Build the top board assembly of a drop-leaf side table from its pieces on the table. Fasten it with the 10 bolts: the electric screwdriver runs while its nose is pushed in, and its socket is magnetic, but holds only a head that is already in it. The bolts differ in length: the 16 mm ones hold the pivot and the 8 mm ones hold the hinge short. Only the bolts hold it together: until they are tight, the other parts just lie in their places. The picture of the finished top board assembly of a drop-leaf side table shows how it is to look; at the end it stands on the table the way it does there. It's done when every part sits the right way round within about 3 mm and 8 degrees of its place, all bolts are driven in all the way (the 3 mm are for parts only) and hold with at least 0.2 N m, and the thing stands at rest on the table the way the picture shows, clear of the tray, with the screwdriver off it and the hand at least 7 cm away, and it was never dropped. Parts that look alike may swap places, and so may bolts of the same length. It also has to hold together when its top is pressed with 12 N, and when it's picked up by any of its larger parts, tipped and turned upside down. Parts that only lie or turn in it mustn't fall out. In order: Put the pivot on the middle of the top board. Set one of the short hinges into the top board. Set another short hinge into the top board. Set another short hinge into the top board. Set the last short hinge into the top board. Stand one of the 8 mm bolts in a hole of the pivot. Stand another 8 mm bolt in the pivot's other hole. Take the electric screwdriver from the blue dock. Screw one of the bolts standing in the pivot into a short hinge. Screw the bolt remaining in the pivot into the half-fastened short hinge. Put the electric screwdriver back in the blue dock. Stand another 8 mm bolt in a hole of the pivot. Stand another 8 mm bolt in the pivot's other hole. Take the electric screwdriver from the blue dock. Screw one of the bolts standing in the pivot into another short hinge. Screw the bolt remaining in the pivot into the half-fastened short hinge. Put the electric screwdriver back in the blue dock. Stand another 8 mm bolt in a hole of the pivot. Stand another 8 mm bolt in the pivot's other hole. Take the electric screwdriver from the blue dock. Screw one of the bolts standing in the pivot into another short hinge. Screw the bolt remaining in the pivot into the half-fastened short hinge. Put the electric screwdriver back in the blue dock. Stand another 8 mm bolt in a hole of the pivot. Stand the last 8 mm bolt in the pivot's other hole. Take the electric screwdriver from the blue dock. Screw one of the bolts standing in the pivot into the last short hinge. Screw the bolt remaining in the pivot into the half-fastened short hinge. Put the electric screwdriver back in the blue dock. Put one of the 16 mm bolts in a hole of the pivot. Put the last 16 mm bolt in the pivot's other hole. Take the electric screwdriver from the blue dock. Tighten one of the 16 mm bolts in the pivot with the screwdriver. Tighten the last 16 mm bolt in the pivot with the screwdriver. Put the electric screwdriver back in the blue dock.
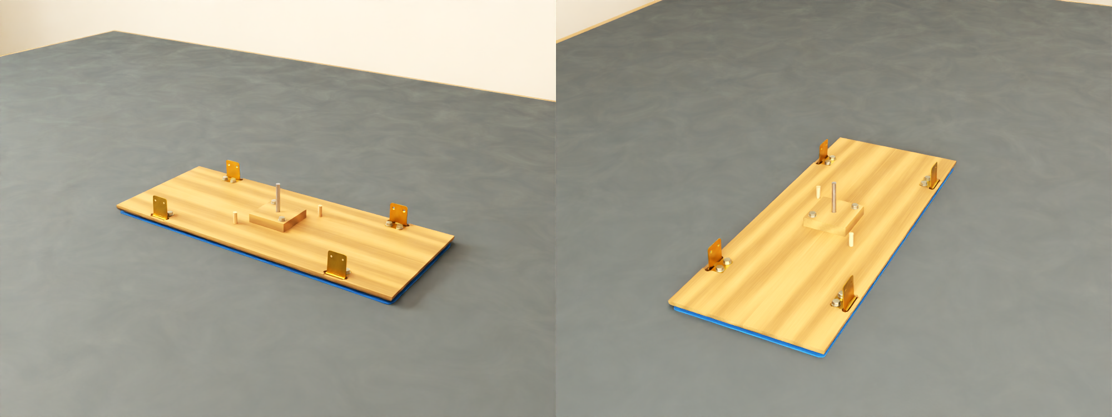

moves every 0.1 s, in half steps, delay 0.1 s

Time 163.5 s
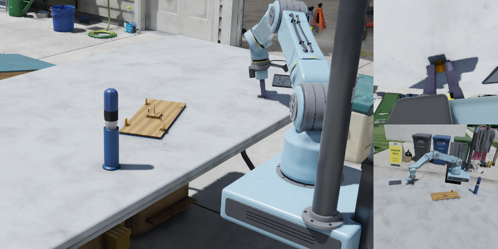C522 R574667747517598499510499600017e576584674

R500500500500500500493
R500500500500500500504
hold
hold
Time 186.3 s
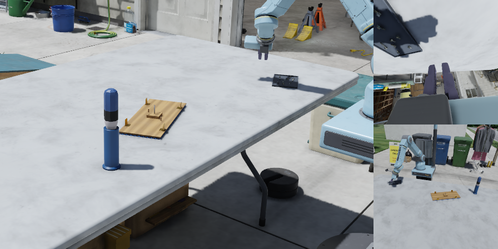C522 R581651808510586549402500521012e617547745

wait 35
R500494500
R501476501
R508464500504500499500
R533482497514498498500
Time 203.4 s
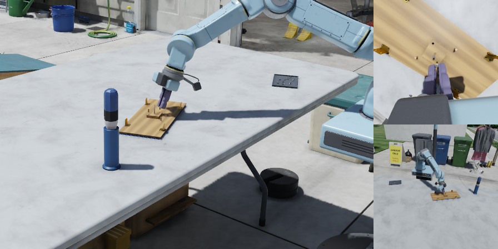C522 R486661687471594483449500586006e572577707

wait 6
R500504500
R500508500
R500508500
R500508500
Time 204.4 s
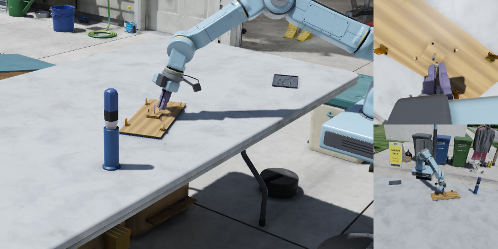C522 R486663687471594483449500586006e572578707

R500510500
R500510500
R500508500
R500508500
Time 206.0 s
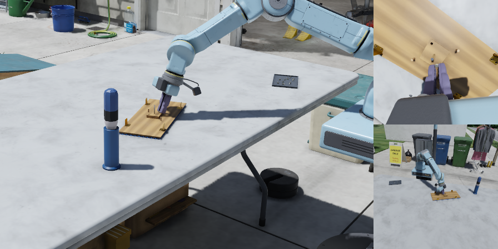C522 R486665687471594483449500586006e572579707

hold
hold
hold
R500498497
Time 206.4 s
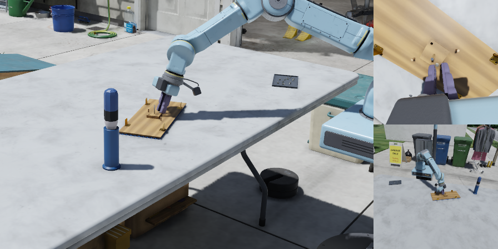C522 R486665687471594483449500586011e572579707

R500494497
R500490497
R500484500
R500478500
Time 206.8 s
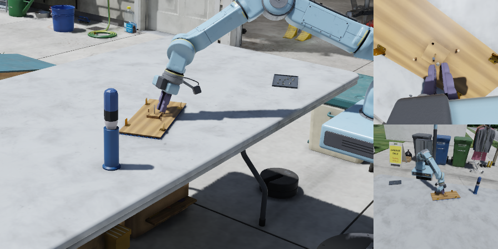C522 R486663687471594483449500586011e572578707

R500476500
R500478500
hold
hold
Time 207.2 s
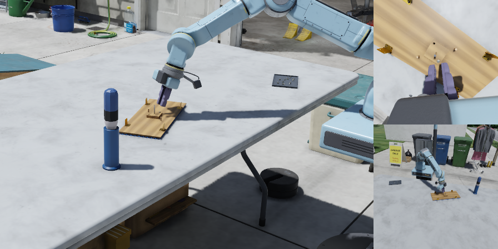C522 R486659687471594483449500586011e573576707

R500500500
hold
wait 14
R500498500
R504476504500502500500
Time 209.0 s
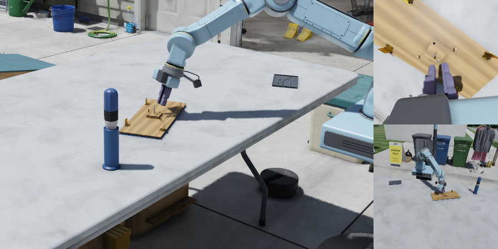C522 R486659687471594483449500586011e573576707

R511452512501504499500
R533460532503510494500
R555486552505518490500
R566498564505524487500
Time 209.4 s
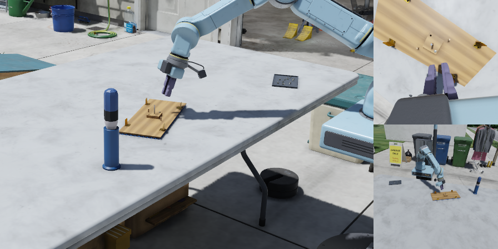C522 R491652692473595486454500589011e577569708

R567498566506528486500
R566500567505530485500
R563502564503532483500
R563500564503534480500
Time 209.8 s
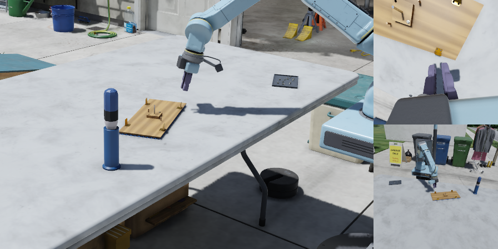C522 R505652706481598495475500597011e584560711

R565500565503534480500
R567498566502536479500
R566500561501538480500
R563504561499538479500
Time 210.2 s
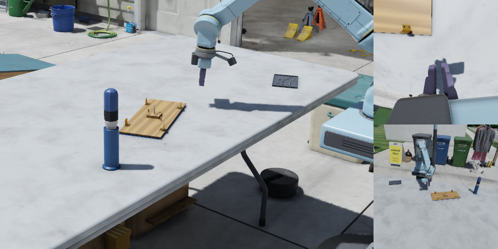C522 R521652722496600500505500600011e589554714

R560508564496538479500
R559506565494540479500
R562500563494540479500
R559498560492540480500
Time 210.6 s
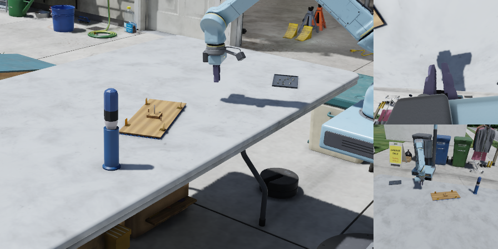C522 R534652736512599495535500594011e591554720

R559498563491542479500
R559498563489542480500
R558496558488540481500
R556496557485540484500
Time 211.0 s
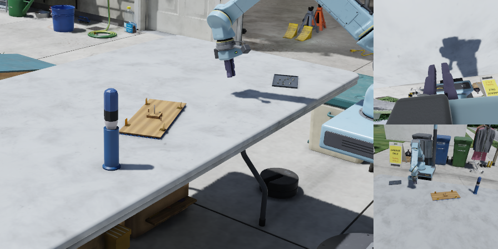C522 R545652748522596484559500581011e593555726

R558500561485540484500
R556504557483538485500
R556506557482540487500
R559506560482540490500
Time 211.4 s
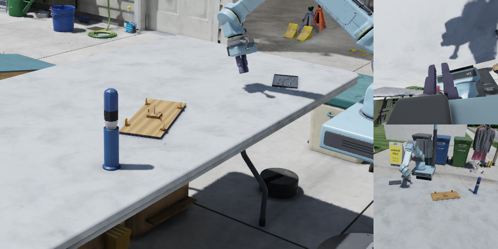C522 R558652761525591466581500559011e598558737

R558504558482538490500
R562500560480538491500
R563500561480538494500
R562500563482536495500
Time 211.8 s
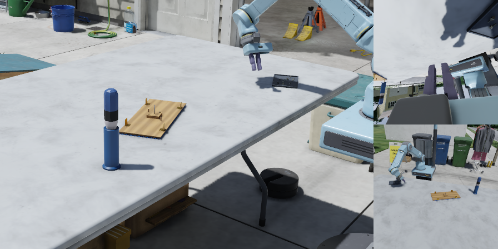C522 R573652776516582445596500529011e607564753

R559502563482534495500
R561502561482534498500
R563502558480534499500
R563500561482534501500
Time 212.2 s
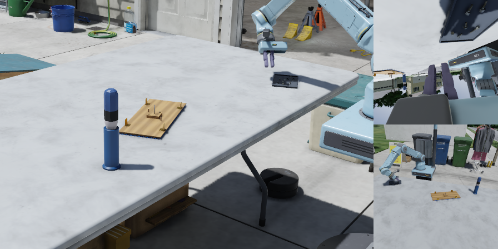C522 R586653789502573431600500503011e617571765

R563500564484532501500
R565502563484530501500
R562508557486526502500
R558516553487522504500
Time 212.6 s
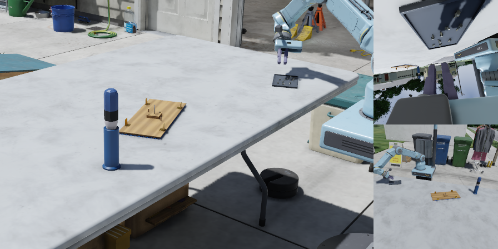C522 R598653802487565425598500483011e627577773

R548520545490520504500
R530532532491516503500
R515542519493512501500
R505542509496508501500
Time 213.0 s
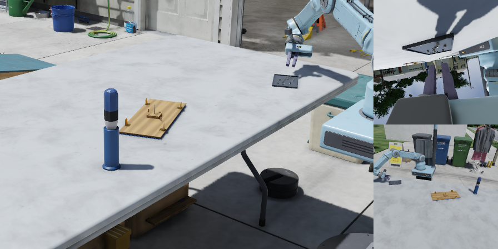C522 R607659810475559423595500469011e637587781

R501534504499506501500
R500518503
R500508500
hold
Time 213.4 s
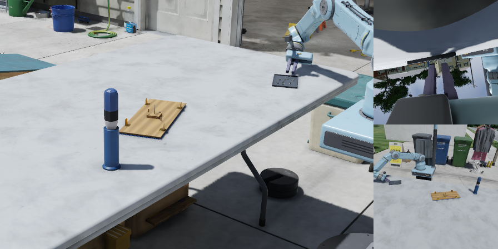C522 R607665811472558423594500466011e638593783

R500500500
hold
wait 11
R499500493500504500500
R498502483500510500500
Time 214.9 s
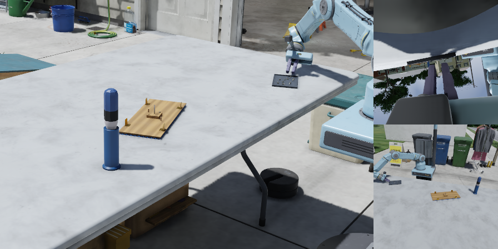C522 R607665811472558423594500466011e638593783

R501504480500512500500
R503506486500510500500
R502506493500506500500
hold
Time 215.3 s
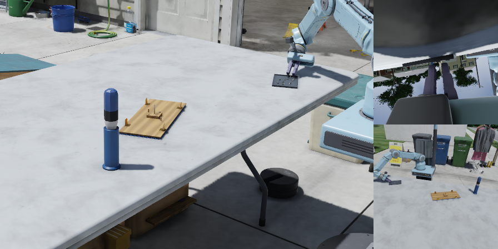C522 R607666808466558426591501459011e638588781

hold
hold
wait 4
R500504500
R501508501
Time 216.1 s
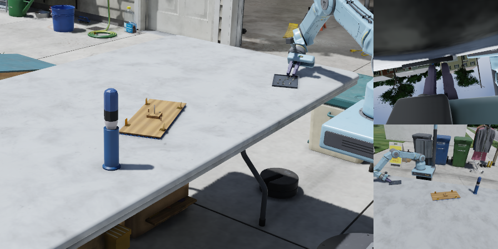C522 R607666808466558426591500458011e638588781

R501508501
R500506500
R500506500
R500508500
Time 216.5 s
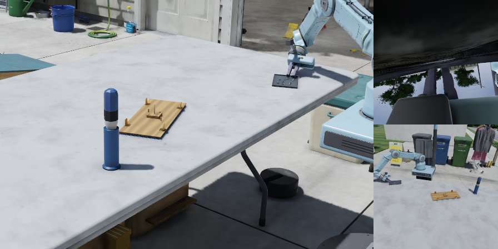C522 R607668808465558426591500458011e638589782

R500500500
hold
hold
hold
hold
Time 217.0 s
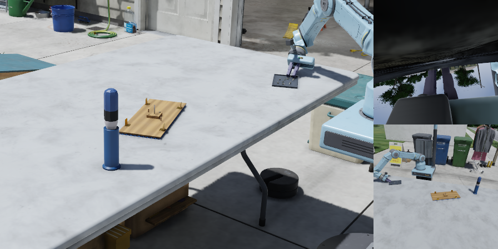C522 R607668808466558426591500458011e638589782

hold
hold
R500500500500500500489
hold
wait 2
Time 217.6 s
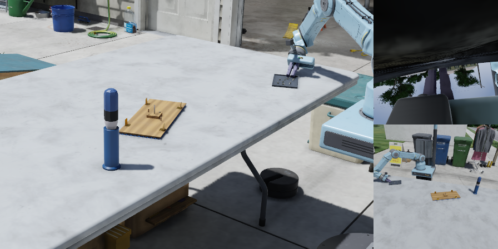C522 R607668808466558426591500458006e638589782

hold
hold
hold
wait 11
R500496500
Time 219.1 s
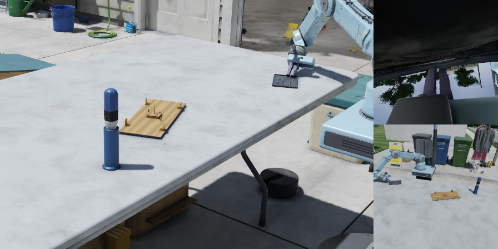C522 R607668808466558426591500458006e638589782

R500480500
R499464501
R499452501
R499450501
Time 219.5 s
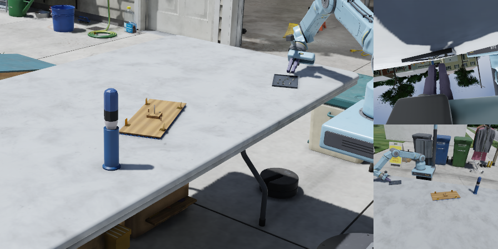C522 R607662808466558426591500458006e638586781

R500450500
R500458500
R501468501
R501480501
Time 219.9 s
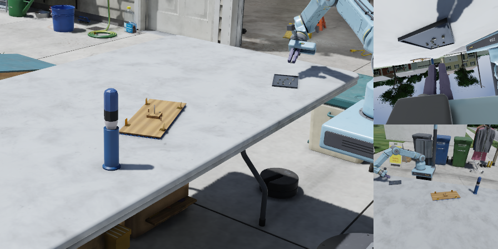C522 R607652808466558426591500458006e639579778

R500490500
hold
R500500500
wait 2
B500501500
B500507500
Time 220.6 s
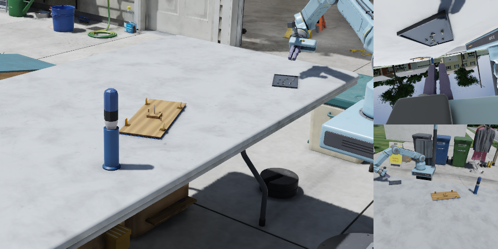C522 R607650808466558426591500458006e640578778

B500516500
B500526500
B500535501
B500544501
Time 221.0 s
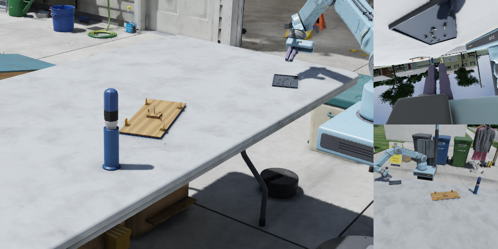C522 R602650802466557426591500458006e636578773

B499551500
B499555500
B500561501
B500563501
